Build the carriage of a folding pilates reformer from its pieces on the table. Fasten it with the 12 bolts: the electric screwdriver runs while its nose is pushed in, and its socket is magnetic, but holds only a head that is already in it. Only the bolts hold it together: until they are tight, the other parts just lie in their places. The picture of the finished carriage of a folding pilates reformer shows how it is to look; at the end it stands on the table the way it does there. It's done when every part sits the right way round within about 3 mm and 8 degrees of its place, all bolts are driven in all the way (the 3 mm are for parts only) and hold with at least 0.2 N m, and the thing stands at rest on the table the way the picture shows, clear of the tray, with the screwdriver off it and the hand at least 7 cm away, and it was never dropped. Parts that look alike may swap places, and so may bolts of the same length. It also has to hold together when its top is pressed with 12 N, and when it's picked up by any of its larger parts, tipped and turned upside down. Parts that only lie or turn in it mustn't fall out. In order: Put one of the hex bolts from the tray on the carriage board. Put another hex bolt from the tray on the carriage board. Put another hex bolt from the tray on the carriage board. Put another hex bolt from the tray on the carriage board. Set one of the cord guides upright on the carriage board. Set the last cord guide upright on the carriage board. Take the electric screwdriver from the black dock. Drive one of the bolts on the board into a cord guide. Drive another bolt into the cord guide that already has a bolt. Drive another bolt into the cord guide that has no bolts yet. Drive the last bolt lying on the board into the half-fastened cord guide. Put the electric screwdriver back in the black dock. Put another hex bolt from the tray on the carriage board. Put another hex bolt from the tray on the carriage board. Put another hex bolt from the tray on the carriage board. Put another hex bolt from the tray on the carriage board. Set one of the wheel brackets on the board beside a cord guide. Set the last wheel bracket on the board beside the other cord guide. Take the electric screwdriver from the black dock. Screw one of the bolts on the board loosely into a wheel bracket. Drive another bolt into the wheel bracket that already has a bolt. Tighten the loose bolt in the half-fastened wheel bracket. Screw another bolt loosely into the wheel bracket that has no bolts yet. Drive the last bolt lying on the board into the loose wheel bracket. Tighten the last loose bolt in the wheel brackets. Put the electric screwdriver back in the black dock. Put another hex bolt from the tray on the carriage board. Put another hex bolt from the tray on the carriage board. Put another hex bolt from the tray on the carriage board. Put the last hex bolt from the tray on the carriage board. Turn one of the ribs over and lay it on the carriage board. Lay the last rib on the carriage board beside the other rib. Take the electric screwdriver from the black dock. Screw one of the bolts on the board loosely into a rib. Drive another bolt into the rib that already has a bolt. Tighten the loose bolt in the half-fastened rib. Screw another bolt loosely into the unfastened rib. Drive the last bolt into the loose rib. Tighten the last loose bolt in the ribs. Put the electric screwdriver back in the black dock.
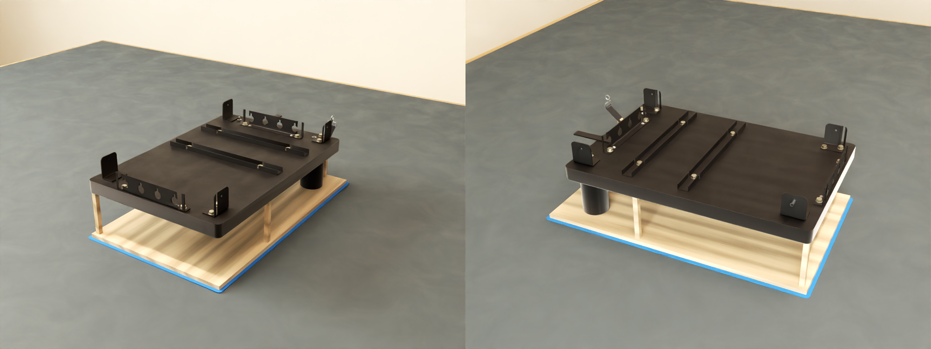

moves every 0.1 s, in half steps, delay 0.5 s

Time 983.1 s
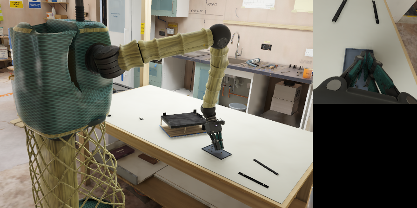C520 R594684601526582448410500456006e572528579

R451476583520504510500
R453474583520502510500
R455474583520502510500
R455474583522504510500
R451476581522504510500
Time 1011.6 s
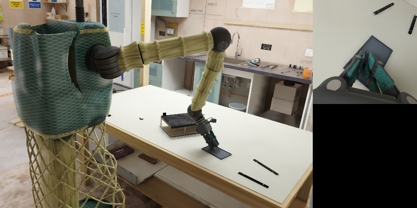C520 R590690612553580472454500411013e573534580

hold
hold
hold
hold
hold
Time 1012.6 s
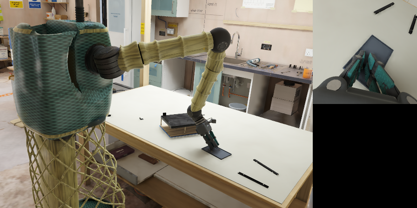C520 R590690612553580472454500411013e573534580

R498502500
hold
hold
R500500500500500500497
hold
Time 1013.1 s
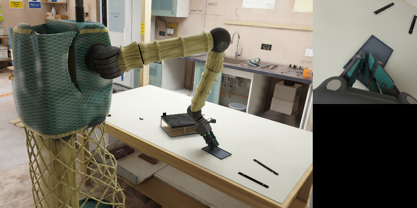C520 R590690612554580472454500411006e573534581

hold
hold
hold
hold
hold
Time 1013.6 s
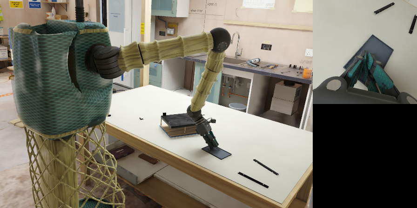C520 R590690612554580472454500411006e573534581

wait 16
R498498500
R498496500
R500490500
R498484500
R498478502
R498472504502502502500e498480480
R494458510504506506500
R488442514504510508500
R484426522506514512500
R480416530510516516500e483438452
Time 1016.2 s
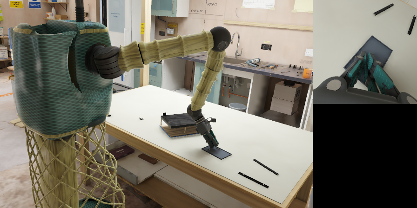C520 R590687612554580472454500411006e572531580

R475420540510518516500
R471432552510518516500
R467456564508518514500
R459474577508518512500e496498522
R453488587510516512500
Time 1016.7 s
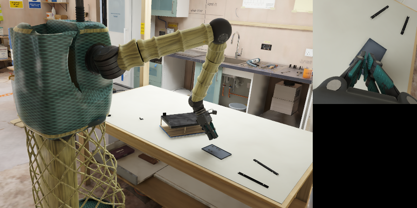C520 R587672616545585472446501416006e569518570

R451498591510516512500
R451502593510516510500
R451504595510516510500
R449500595510516510500
R447498593510516508500
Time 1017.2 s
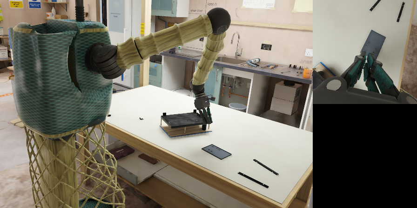C520 R578659633529592475433501426006e567513572

R449502591512518508500
R451508591512518508500
R455516585514520510500
R457528577518524510500
R467536560518526510500
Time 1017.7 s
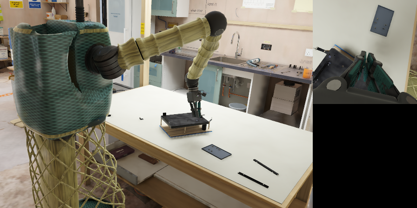C520 R565659659517596479422500437006e566517589

R475540546516522508500
R484532528512514506500
R492522512508508504500
R500510504
R500504500
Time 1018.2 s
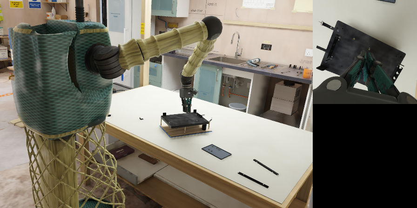C520 R552663682506599490411500454006e566525601

hold
hold
hold
hold
hold
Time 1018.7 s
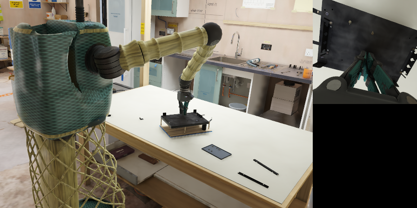C520 R550669687501600497407500463006e567530603

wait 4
R500500502
R498504506
R496508508
R496508510
R496508508
R498508504
R498508502
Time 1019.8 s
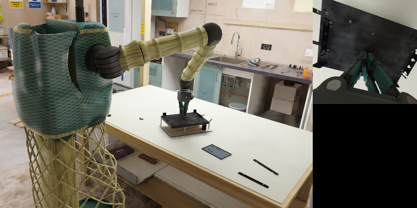C520 R550670687501600497407500463006e567530603

R498506502
R498506502
R500506500
hold
R500502498
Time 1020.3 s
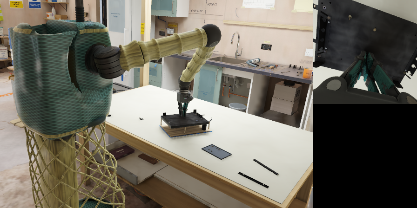C520 R549672689501600497407500463006e567532606

hold
hold
hold
hold
hold
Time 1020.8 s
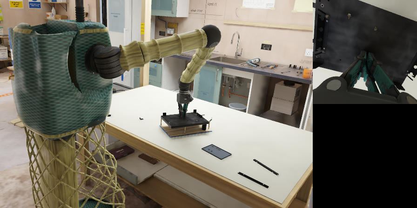C520 R549674689501600497407500463006e567533606

hold
hold
R500500500500500500507
hold
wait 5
R498494500
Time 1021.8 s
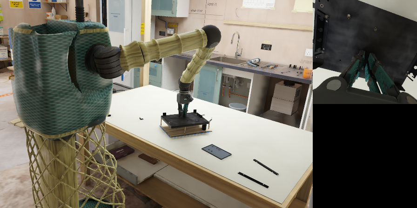C520 R549674689501600497407500463013e567533606

R500488498
R502480494
R502476490
R504478490
R504486492
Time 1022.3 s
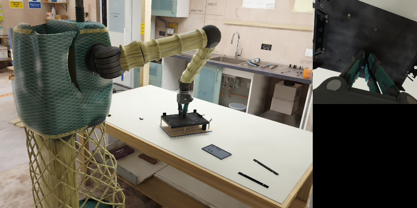C520 R549674689501600497407500463013e567533606

R502494496
hold
hold
hold
hold
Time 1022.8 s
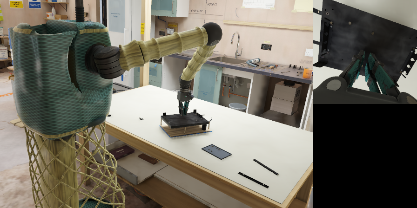C520 R550668687501600497407500463013e567529602

hold
hold
hold
hold
hold
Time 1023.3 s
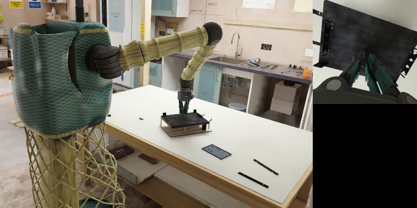C520 R550668687501600497407500463013e567529602

hold
hold
hold
hold
hold
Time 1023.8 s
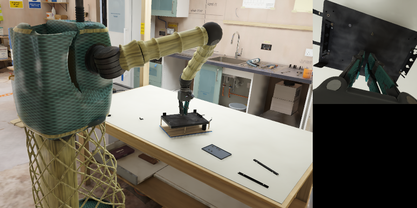C520 R550668687501600497407500463013e567529602

hold
hold
hold
hold
hold
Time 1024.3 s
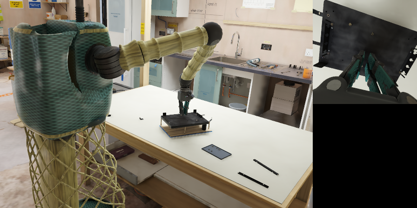C520 R550668687501600497407500463013e567529602

hold
R500498498500496498500
R502494496500492498500
R506490492498484498500
R512484484496470498500
